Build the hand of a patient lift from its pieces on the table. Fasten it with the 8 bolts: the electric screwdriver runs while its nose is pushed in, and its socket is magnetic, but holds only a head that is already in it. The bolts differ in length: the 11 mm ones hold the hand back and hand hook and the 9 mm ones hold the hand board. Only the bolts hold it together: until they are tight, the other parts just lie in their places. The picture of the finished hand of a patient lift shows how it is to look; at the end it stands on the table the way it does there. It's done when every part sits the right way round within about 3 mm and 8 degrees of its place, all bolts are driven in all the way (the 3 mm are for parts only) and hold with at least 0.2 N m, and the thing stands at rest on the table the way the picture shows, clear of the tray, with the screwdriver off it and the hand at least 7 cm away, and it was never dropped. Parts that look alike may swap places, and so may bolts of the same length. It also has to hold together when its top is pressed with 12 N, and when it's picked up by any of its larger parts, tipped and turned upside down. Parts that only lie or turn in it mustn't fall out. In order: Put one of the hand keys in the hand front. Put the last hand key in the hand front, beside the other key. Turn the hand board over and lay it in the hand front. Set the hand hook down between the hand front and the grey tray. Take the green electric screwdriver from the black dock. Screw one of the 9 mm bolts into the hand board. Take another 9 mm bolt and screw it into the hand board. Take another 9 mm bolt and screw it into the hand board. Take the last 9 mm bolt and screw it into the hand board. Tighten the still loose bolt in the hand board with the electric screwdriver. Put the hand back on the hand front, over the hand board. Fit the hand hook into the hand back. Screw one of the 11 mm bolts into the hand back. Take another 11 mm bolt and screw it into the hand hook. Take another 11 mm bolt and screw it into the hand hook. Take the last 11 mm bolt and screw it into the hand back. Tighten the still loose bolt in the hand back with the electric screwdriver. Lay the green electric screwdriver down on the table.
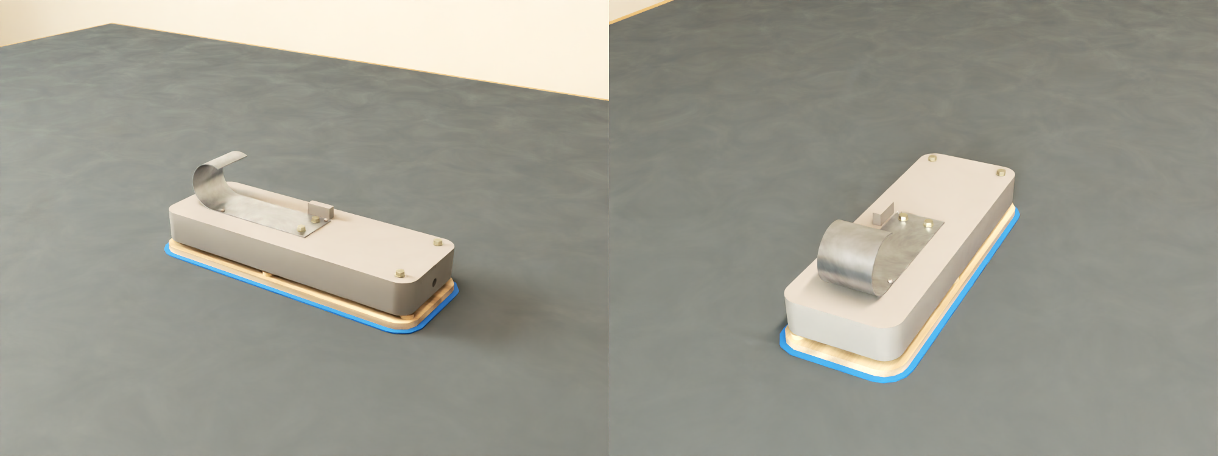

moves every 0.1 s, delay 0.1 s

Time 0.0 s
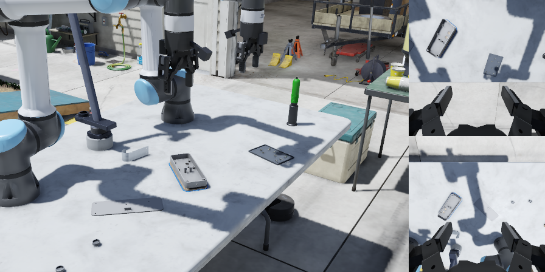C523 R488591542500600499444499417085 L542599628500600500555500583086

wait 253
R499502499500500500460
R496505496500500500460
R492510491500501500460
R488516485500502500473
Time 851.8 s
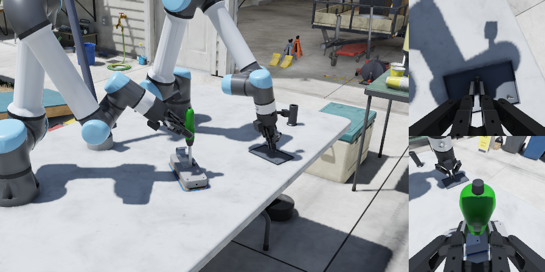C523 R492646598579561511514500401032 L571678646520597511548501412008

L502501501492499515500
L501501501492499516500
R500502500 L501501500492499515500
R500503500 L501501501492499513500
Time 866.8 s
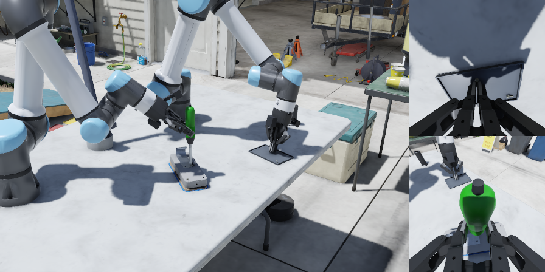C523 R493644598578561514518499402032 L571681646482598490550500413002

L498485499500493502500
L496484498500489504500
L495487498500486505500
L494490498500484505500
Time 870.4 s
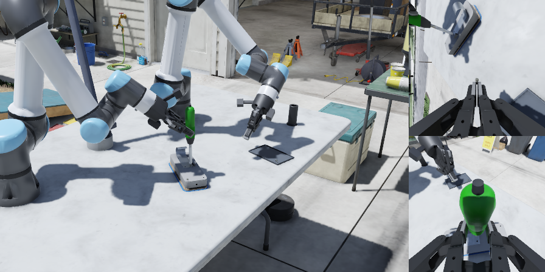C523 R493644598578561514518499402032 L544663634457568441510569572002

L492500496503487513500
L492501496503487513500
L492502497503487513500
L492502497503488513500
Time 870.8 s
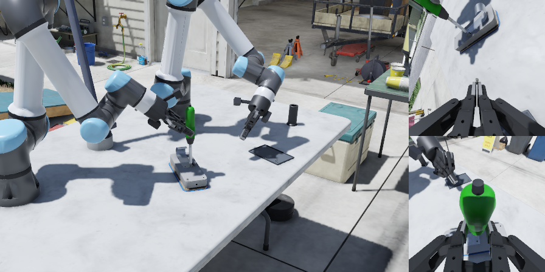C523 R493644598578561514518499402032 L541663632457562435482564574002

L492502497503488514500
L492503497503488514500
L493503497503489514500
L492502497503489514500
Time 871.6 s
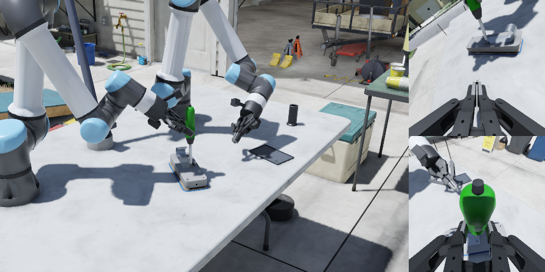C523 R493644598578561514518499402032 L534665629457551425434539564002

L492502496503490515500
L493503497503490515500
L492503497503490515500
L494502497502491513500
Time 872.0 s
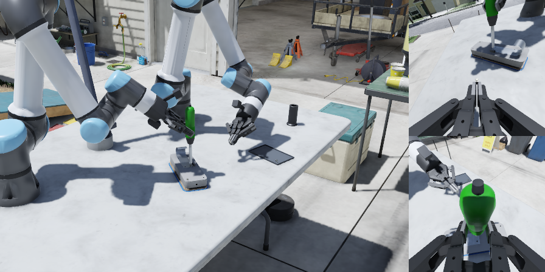C523 R493644598578561514518499402032 L531666628458545421418518554002

L495502498502493511500
L496502499501495509500
L497501499500497505500
hold
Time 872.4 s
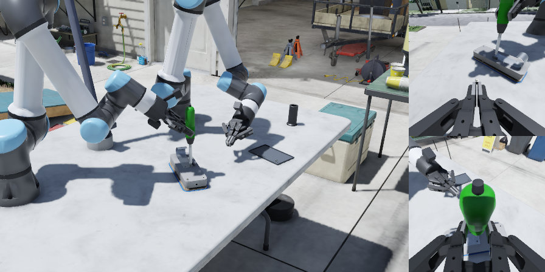C523 R493644598578561514518499402032 L528667627460540418410502545002

L500500500500500501500
L500500500
L500500500501500500500
hold
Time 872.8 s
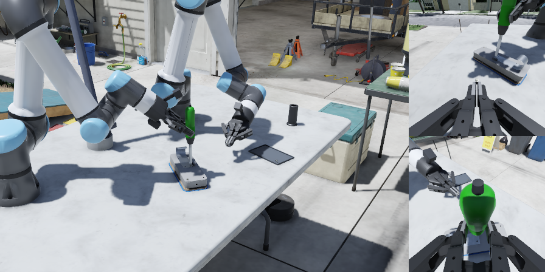C523 R493644598578561514518499402032 L528667626460539417410499544002

hold
hold
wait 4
R500496500
R500491501
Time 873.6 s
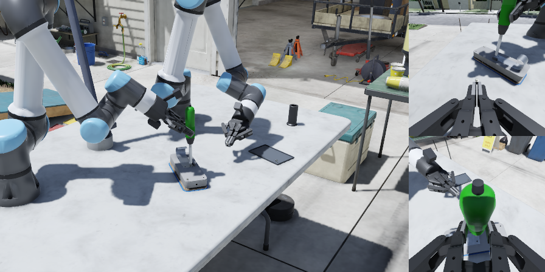C523 R493644598578561514518499402032 L528667626460540417410499543002

R502486502500502500500
R505483504500505501500
R510482507499509501500
R514484510499513500500
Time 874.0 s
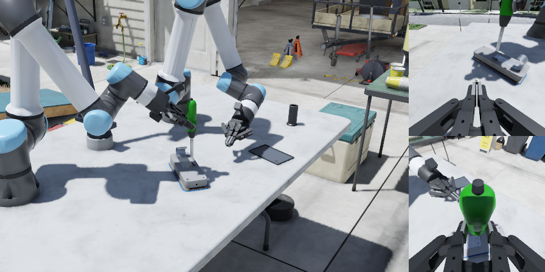C523 R495638599578561510513499401032 L528667626460540417410499543002

R517486513500516499500
R519490515500518499500
R520492516500519499500
R520492516499518499500
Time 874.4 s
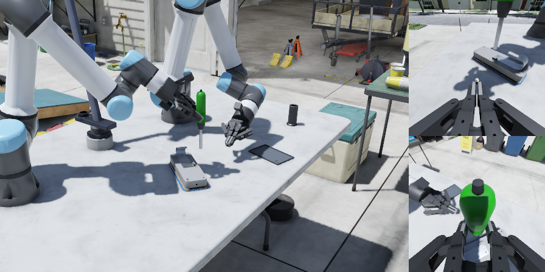C523 R502633605578561491489499401032 L528667626460540417410499543002

R520492517499518499500
R520492517500519499500
R519492516500519499500
R519492516500518500500
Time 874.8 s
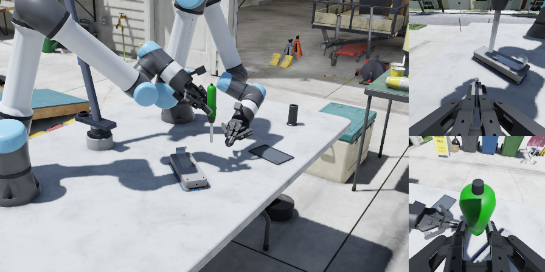C523 R511630613573561469461499408032 L528667626460540417410499543002

R520495516500517500500
R521497517500516500500
R519500516500513499500
R516503515500510499500
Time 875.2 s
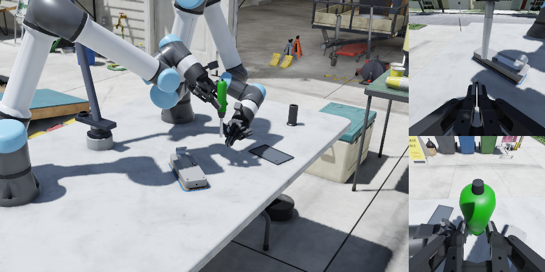C523 R520628620563561451439499421032 L528667626460540418410499543002

R513506511500506499500
R509506508
R505504504500500500500
hold
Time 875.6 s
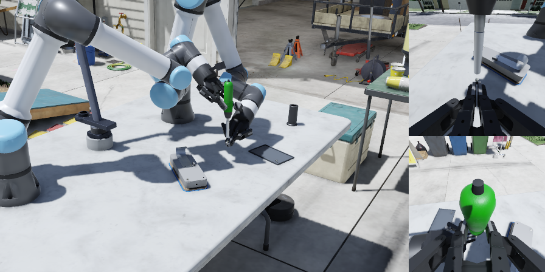C523 R525630624559560446433500426032 L528667626460540417410500543002

hold
hold
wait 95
R500500500
R500501500
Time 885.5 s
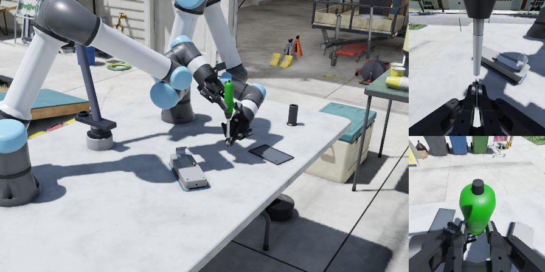C523 R525631624559560447433500426032 L528667626460540417410499543002

R499503501
R499504501
R500504501
R500503500
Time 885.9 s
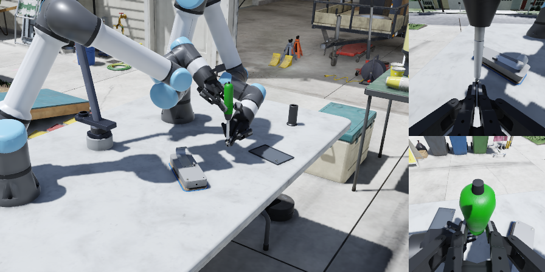C523 R525632624559560447433500426032 L528667626460540417410499543002

R500503500
R500503500
R500502500
hold
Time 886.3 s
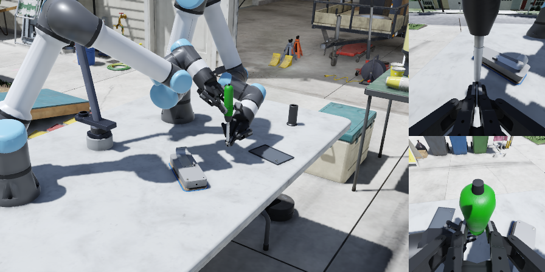C523 R525634624559560447433500426032 L528667626460540417410499543002

R500500500
R500501500
hold
hold
L500499500
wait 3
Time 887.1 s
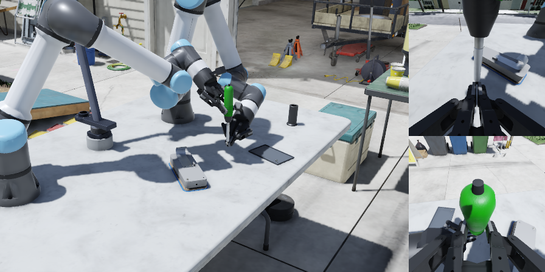C523 R525634624559560446433499426032 L528667626460540418410499543002

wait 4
R500500500500498500500
R499500500500495500500
R499500500500492500500 L500499500499500500500
R500501500500489500500
R500501499500486500500
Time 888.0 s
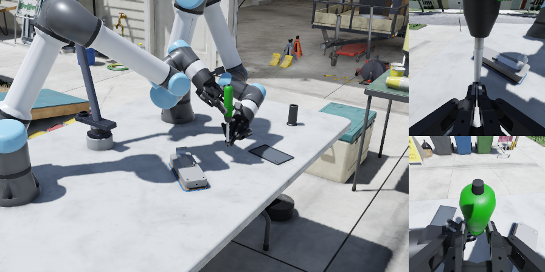C523 R525634624563560451439499421032 L528667626460540417410500544002

R499500499500484500500 L500500500
R499500499500482500500
R500500499500482500500
R500499499500482500500
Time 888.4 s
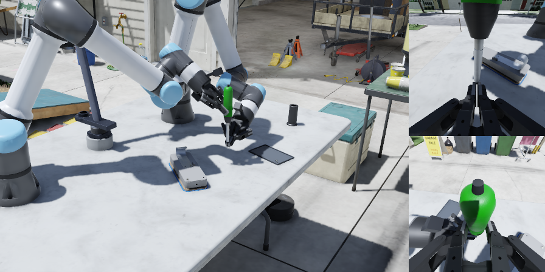C523 R525635624573560467459499409032 L528667626460540417410500543002

R500499499500483501500
R500499499500483501500
R500500499500482500500
R500500499500482500500
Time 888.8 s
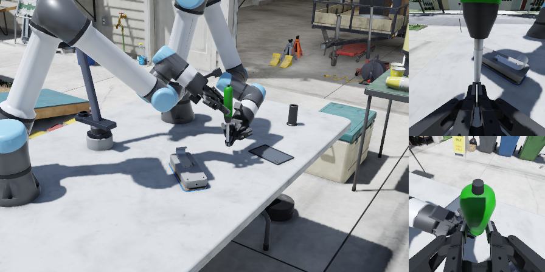C523 R525634624579560488485499401032 L528667626460539417410500543002

R500500499500482500500
R500500498500483500500
R500500498500483500500
R500500499499483500500
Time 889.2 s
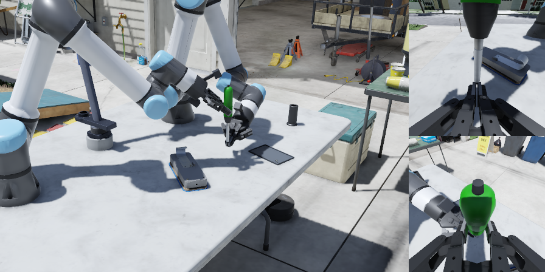C523 R525635623579560509512499401032 L528667626460540417410500543002

R500500499499485500500
R501500499500488500500
R501500499500493500500
R500500499499499500500
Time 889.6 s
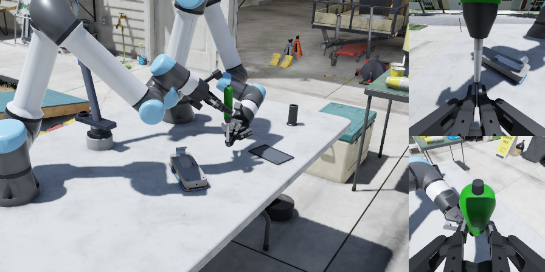C523 R525635623575560527535499406032 L528667626460540417410500543002

R500500500500504500500
R500500500500508500500
R500500500499508500500
R500500500499506500500
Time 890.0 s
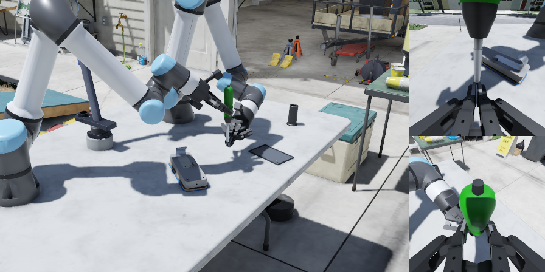C523 R525635623577560523529499404032 L528667626460539417410500544002

R500499499500505500500
hold
hold
R500499500
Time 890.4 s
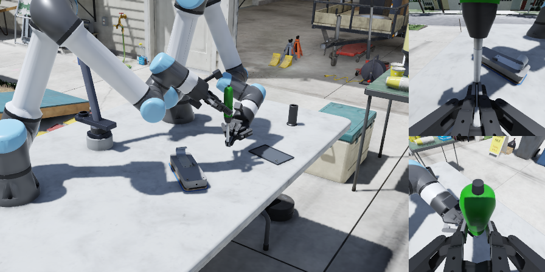C523 R525634623578560519524499403032 L528667626460539417410500543002

hold
hold
hold
hold
hold
hold
hold
hold
hold
R500499500
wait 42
L500500500500500500514
L500500500500500500506
hold
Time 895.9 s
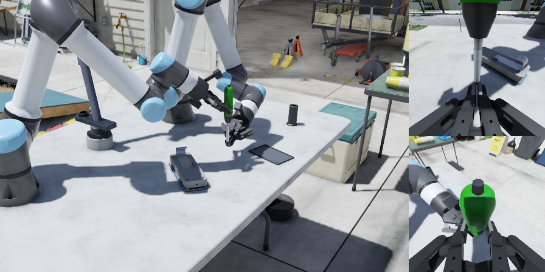C523 R525634623577560519524499403032 L528667626460539417410500543002

hold
R499499500
R497496498
R492493495 L501500501
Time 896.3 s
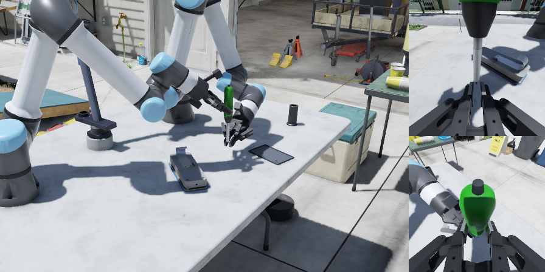C523 R525634623578560518524499403032 L528667626460539417410500543012

R484492490500501500500 L504498505501500500500
R476493484500502500500 L509495508
R469495477500503500500 L517492509503500499500
R464499473500503501500 L526492507505500498500
